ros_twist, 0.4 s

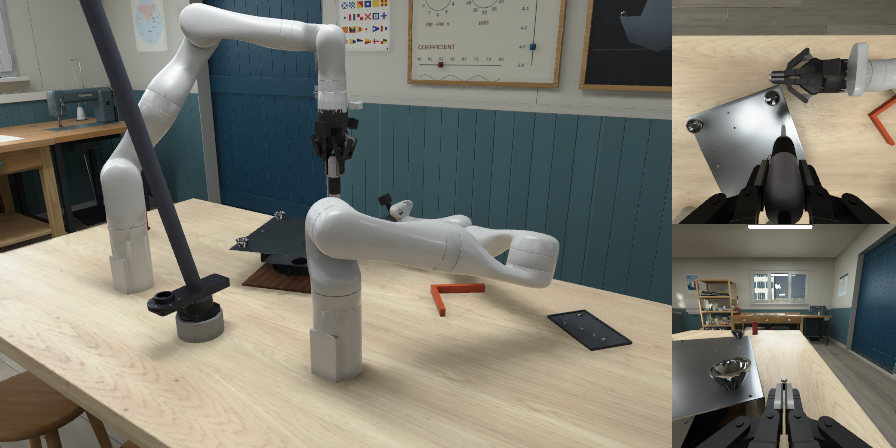R 567 -20 92, 0 100 -9, 100 0 0, 2. L 446 -32 289, 0 0 -100, 0 -100 0, 31. Camera -679 -907 599, 75 58 -31, 61 -79 -2

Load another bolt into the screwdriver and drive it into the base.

right_twist: {linear: {x: 0.000, y: 0.000, z: 0.000}, angular: {x: 0.00, y: 0.00, z: 0.00}}
right_gripper: {position: 0.001}
left_twist: {linear: {x: 0.000, y: 0.001, z: -0.010}, angular: {x: 0.00, y: 0.00, z: 0.00}}
left_gripper: {position: 0.021}
